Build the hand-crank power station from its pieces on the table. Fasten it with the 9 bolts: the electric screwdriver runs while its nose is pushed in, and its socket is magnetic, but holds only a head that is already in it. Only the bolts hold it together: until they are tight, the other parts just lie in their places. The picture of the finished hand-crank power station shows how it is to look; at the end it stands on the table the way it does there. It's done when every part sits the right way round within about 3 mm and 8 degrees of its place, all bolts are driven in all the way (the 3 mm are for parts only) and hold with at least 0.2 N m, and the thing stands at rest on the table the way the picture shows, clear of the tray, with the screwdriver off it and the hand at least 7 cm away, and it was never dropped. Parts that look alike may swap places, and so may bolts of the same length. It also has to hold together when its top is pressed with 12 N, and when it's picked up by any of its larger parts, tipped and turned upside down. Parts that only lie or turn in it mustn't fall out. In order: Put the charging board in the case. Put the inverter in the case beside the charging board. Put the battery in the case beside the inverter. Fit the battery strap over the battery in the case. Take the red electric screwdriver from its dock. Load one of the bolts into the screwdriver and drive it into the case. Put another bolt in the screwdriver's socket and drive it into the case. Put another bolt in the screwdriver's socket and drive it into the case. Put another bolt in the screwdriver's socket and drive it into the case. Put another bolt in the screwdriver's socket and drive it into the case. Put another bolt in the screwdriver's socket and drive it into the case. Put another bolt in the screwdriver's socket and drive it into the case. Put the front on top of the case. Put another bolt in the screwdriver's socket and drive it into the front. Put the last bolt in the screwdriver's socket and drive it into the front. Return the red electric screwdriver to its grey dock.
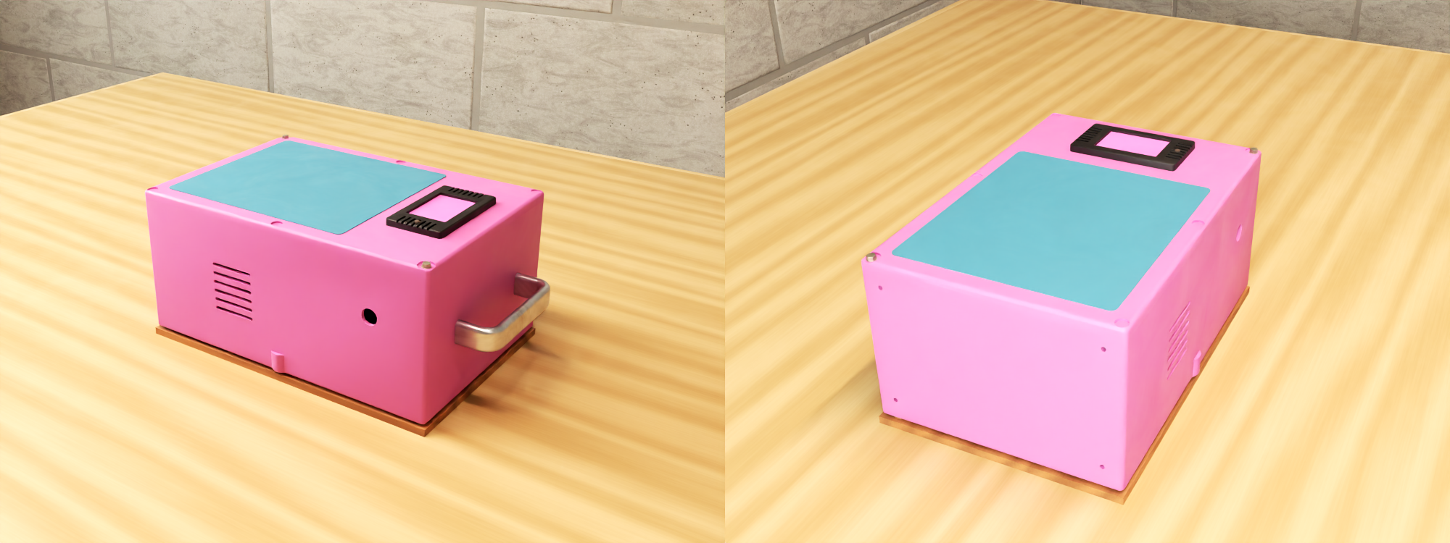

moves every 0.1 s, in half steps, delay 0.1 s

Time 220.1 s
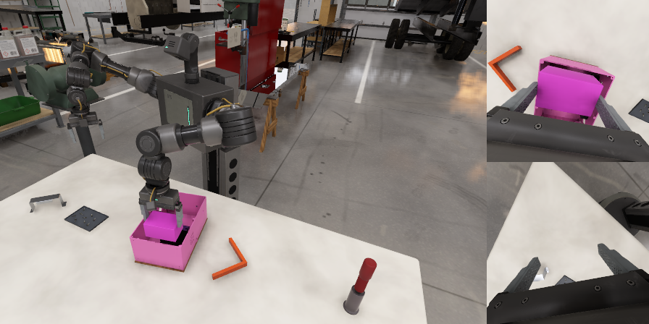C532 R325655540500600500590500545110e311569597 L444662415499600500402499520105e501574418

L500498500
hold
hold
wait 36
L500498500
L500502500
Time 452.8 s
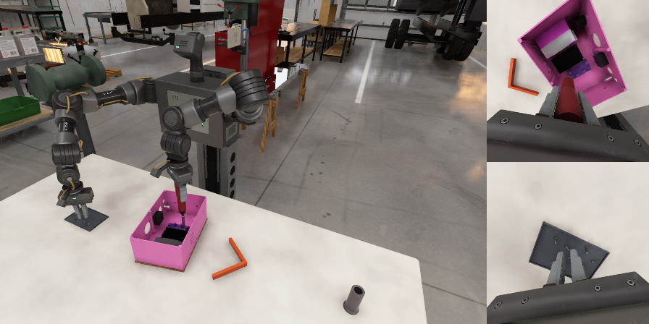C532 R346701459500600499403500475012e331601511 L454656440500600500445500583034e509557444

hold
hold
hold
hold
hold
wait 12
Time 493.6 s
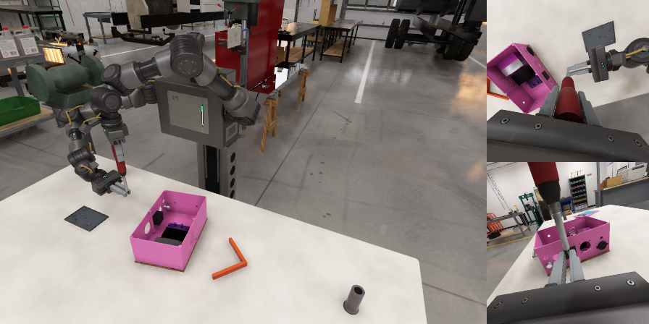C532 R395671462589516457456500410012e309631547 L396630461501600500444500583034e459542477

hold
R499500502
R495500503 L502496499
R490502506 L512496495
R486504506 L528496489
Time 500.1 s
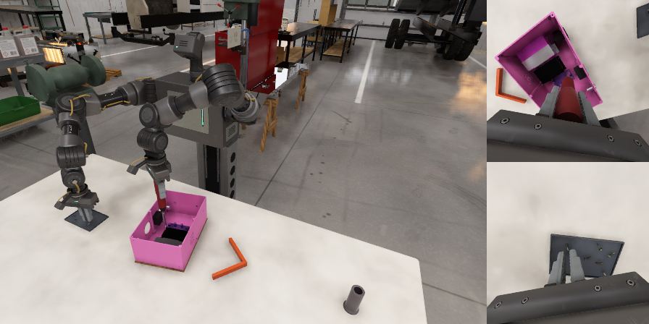C532 R352701455499600500400499508009e336603507 L434656443500600500444500583034e489555448

hold
hold
hold
hold
hold
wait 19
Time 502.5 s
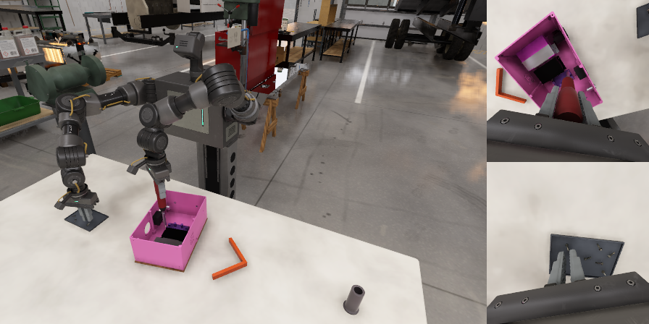C532 R352701455499600500400499508009e336603507 L434656443500600500444500583034e489555448

hold
hold
hold
hold
hold
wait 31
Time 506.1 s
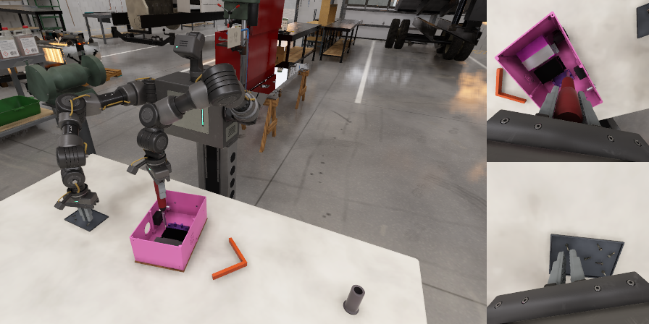C532 R352701455499600500400499508009e336603507 L434656443500600500444500583034e489555448

hold
hold
hold
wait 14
R499502502 L499500502
R498506501 L499504502
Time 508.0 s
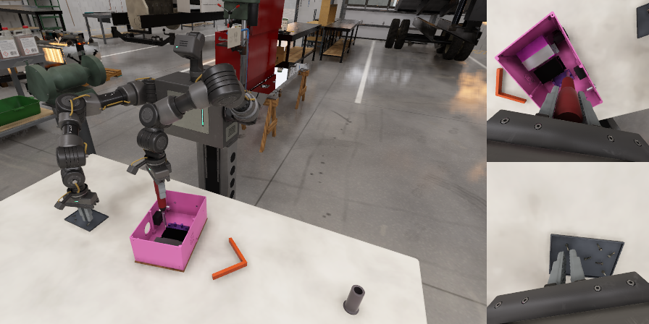C532 R352701455499600500400499508009e336603507 L434656443500600500444500583034e489555448

R498510501 L499510502
R501516498 L499514502
R502520499 L498516501
R501518498 L499514502
R498512499 L499510502
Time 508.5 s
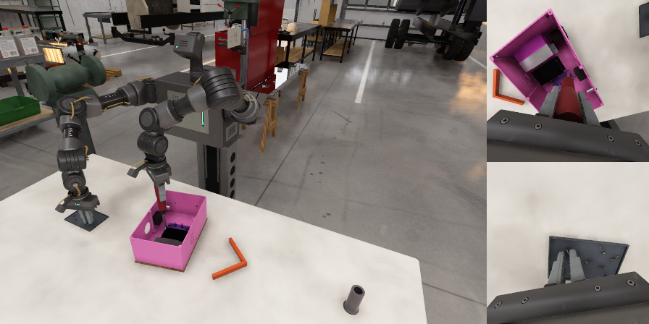C532 R352705455499600500400499508009e336606506 L434660444500600500445500583034e488558447

R500508500 L499504502
R499506502 L500502500
hold
L500502500
hold
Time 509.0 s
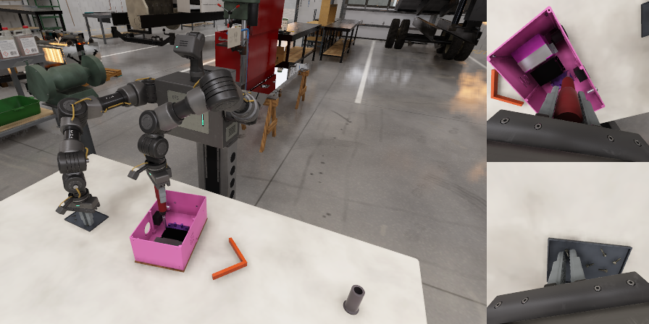C532 R352706455500600500400500508009e337607506 L434661444500600500444500583034e488559446

R499502502500500500491
L499498502
R498502501 L499500502
L500502500
L500502500
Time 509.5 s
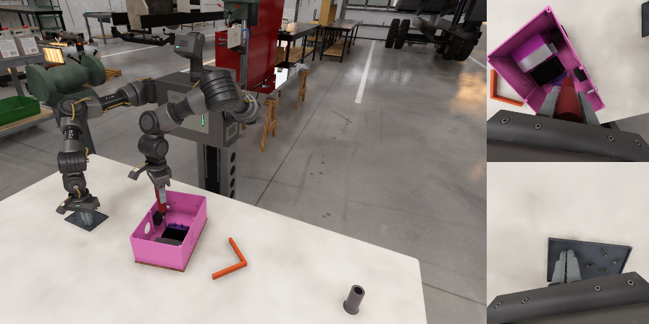C532 R352706455500600500400500508001e336607506 L434662444500600500444501583034e487559446

L500502500
hold
hold
hold
hold
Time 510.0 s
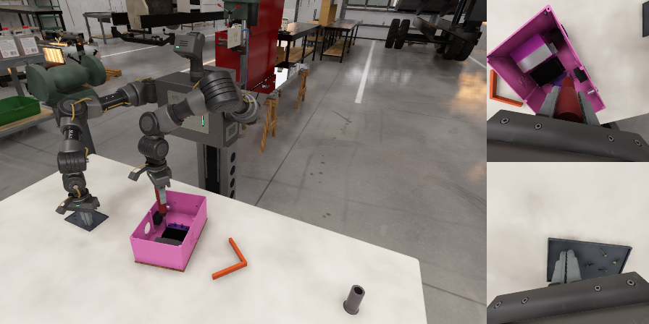C532 R352706455500600500400500508001e336607506 L434663444500600500444500583034e487560446

hold
hold
hold
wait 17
R499498502 L500500500
R501492502 L502502501
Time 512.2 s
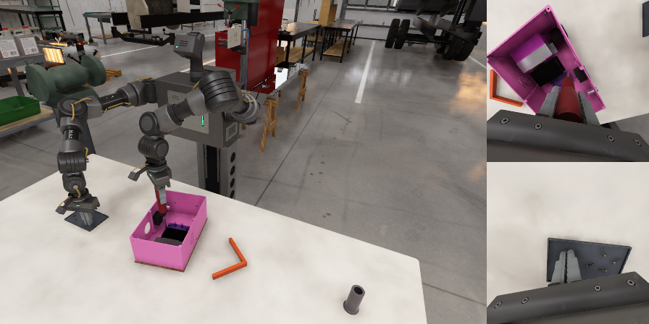C532 R352706455500600500400500508002e336607506 L434663444500600500444500583034e487560446

R502480501 L501502502
R502468499 L501500502
R506462500497496497500 L501500502
R513462504494490490500 L500502500
R530462504486478477500
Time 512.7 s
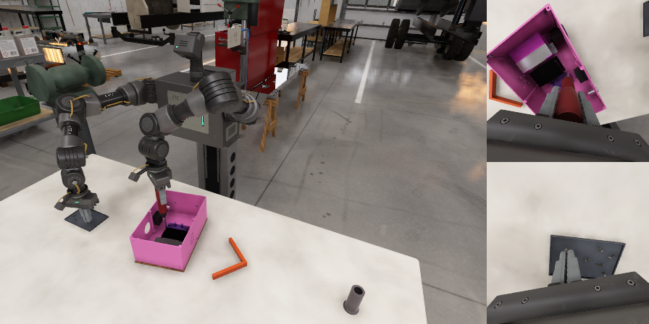C532 R352701455500600499400500507002e335603508 L434663444500600500444500583034e487560445

R546466505478466467500 L500504500
R561468505468456458500
R574470504460450451500 L500506500
R576472504454450450500e437538578
R573474506449454453500 L500506500e496504499
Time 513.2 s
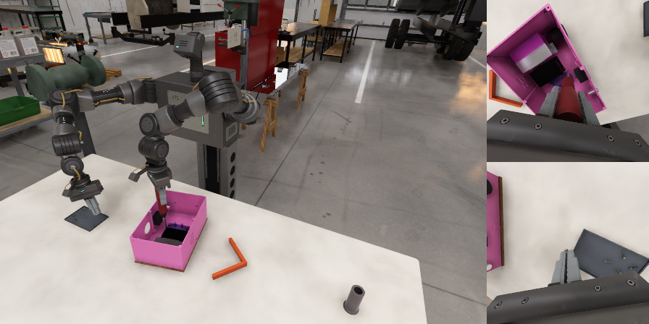C532 R365692456532593482408526472002e321603521 L434664444500600500444500583034e487561445

R571472507444456455500 L500508500
R567468506441462459500
R566470510437466459500 L500508500
R568462511428468459500 L500506500
R565464514429474464500 L500508500
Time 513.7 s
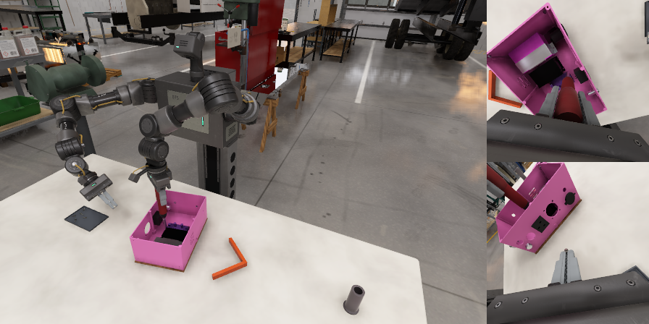C532 R383685458572559463439530427002e311617537 L434664444500600499444501583034e487561445

R558470514436480468500
R543474510451488474500 L500506500
R528480506467494483500
R514488502482498491500
R506494502
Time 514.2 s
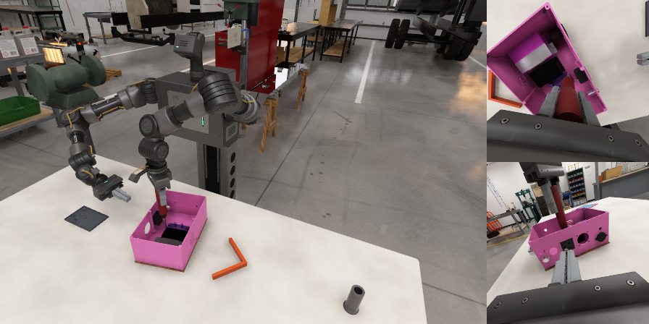C532 R396677461588519457456502410002e311633545 L434665444501600499444501583034e487561445

L502506501
R500498500
R500498500
L500506500
hold
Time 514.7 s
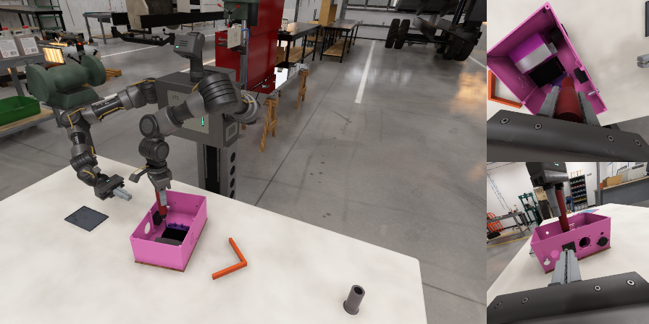C532 R397676461589516457456500410002e311634545 L434665444500600499444501583034e487561445

hold
hold
hold
L502506501
hold
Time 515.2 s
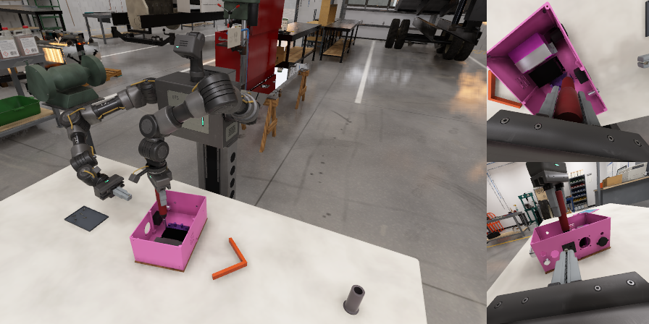C532 R397676461589516457456500410002e311634545 L434665444500600499444501583034e487561445

hold
hold
hold
hold
hold
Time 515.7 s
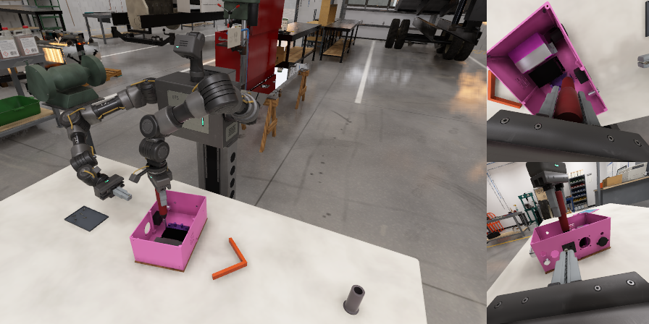C532 R397676461589516457456500410002e311634545 L434665444500600499444501583034e487562445

hold
hold
hold
hold
hold
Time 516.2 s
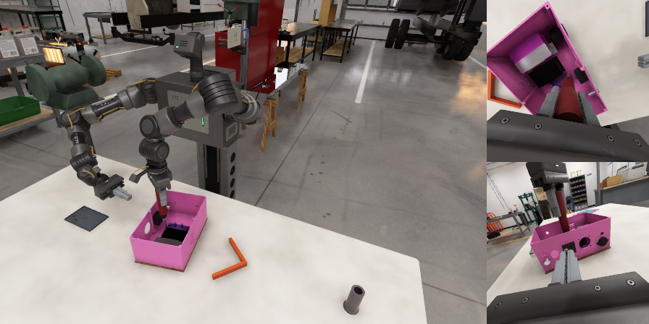C532 R397676461589516457456500410002e311634545 L434665444500600499444501583034e487562445

L500506500
hold
L500506500
L500506500
hold
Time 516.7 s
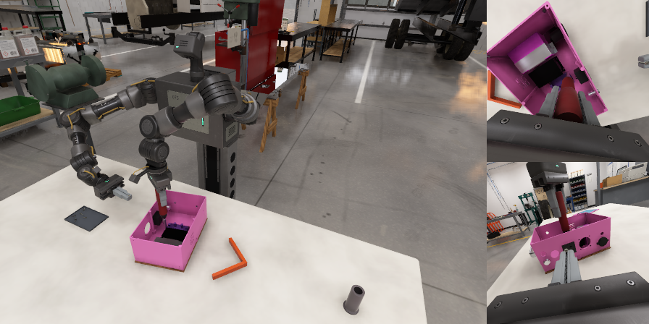C532 R397676461589516457456500410002e311634545 L434665444500600499444501583034e487562445

hold
hold
hold
hold
L500506500
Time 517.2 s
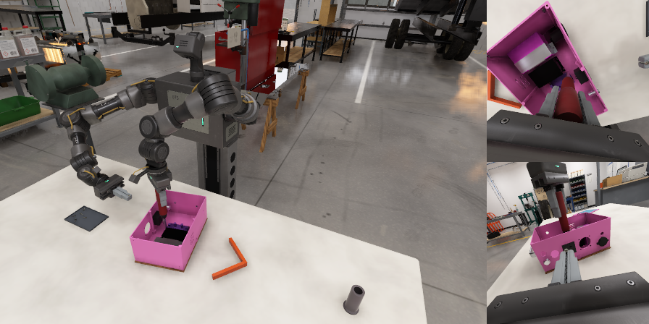C532 R397676461589516457456500410002e311634545 L434665444501600499444501583034e487562445

hold
L500506500
hold
hold
hold
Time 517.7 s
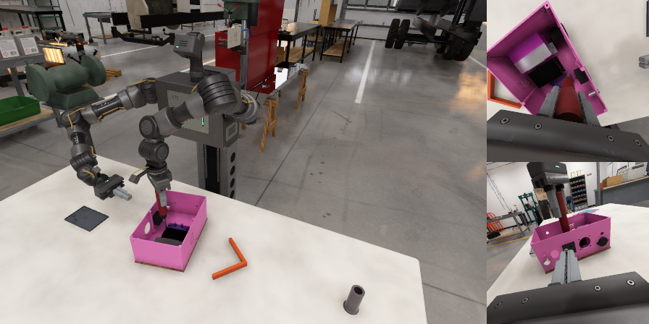C532 R397676461589516457456500410002e311634545 L434666444501600499444501583034e486562445

L502506499
L502506501
hold
hold
hold
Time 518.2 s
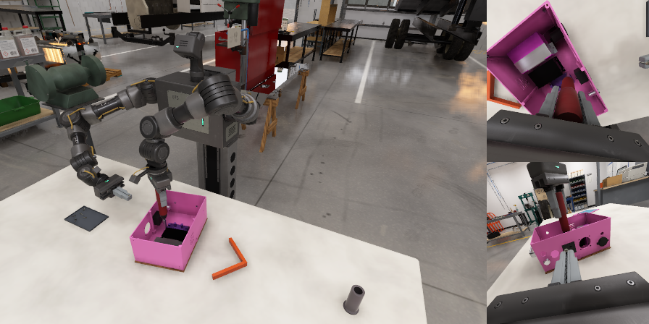C532 R397676461589516457456500410002e311634545 L434666444500600499444501583034e487562445

hold
hold
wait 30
L502504501
L502500501
L502492501
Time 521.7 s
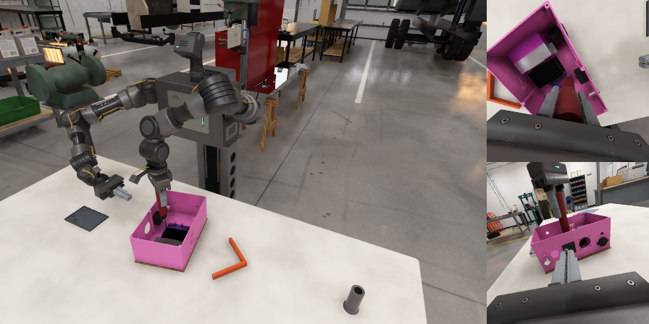C532 R397676461589516457456500410002e311634545 L434666444500600499444501583034e487562445

L501480502
L499464504
L499444504
L501428504e516452525
L503416503
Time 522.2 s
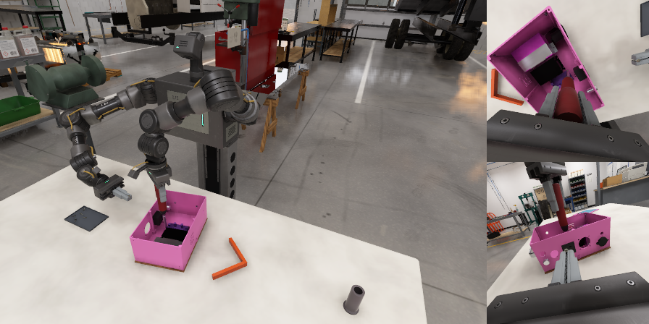C532 R397676461589516457456500410002e311634545 L434659444500600500444500583034e489558447

L504410501
L501408498500496500500
L494414500500488500500
L484426506500474500500
L469446514500452500500e480478526
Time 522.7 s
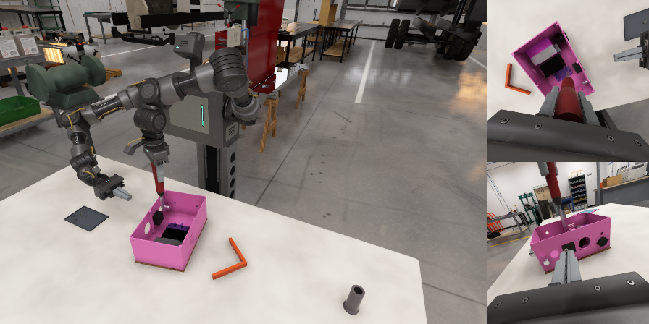C532 R397676461589516457456500410002e311634545 L434637445500600500441500581034e494545454

L457464521500430500500
L447480527500416500500
L440488529500408500500
L436492528500400500500
L434492527500396500500e438516514
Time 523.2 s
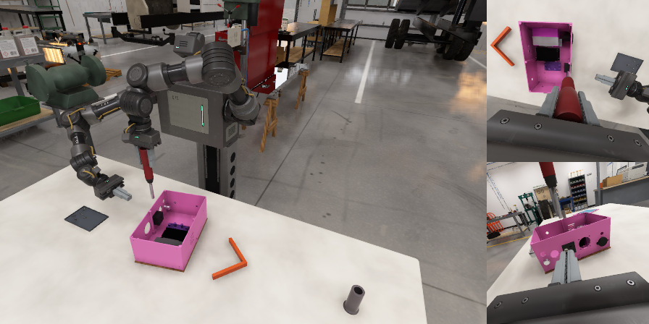C532 R397676461589516457456500410002e311634545 L423628450501600500405500531034e484544458

L438492530500394500500e441504525
L439492531500394500500e442504529
L440492529499394502500e443504532
L441496525499398502500e443508532
L446498522500408500500e447506533
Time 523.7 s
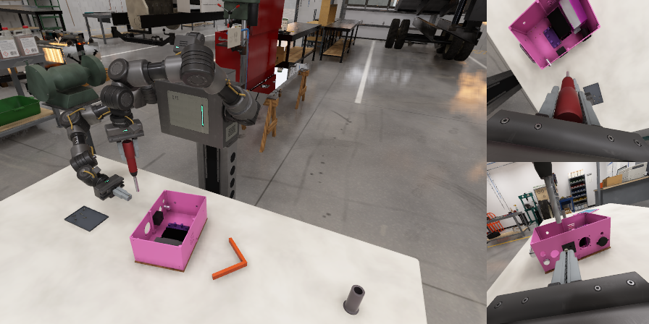C532 R397676461589516457456500410002e311634545 L407626458500600501420501440034e468546464

L455502521500424500500
L469506514500448500500e471510515
L481510507500470500500
L493510502500486500500
L498510499
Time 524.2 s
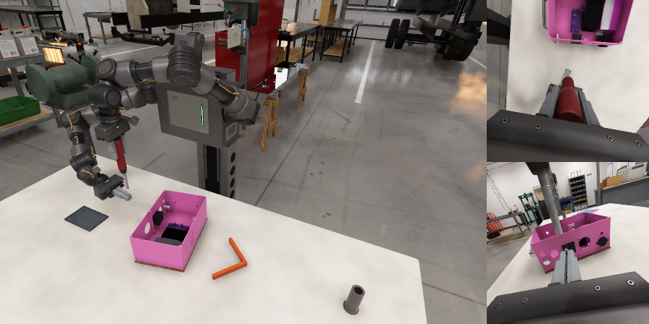C532 R397676461589516457456500410002e311634545 L396628463501600501467501406034e458549470

L500506500
L500504500
hold
hold
hold
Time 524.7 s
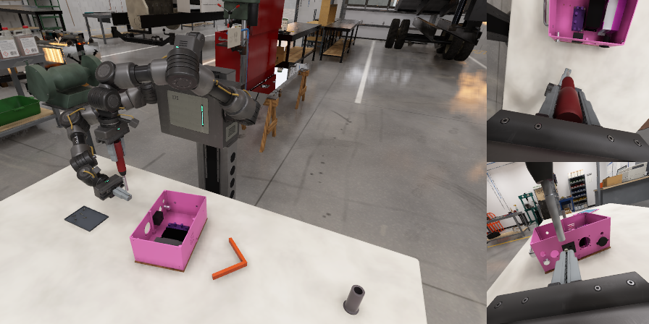C532 R397676461589516457456500410002e311634545 L395630463500600501468501405034e457550469

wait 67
R499496502
R499492502
R497486503
R497480503
R497480503
R497484503
